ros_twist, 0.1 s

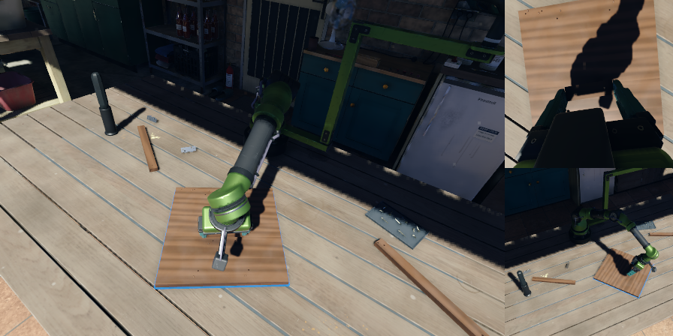R 457 168 60, -33 -30 -89, -67 74 0, 84. Camera 792 431 593, -67 -40 -62, -57 82 8

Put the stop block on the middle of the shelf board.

twist: {linear: {x: 0.016, y: 0.001, z: -0.020}, angular: {x: -0.11, y: 0.23, z: -0.16}}
gripper: {position: 0.078}
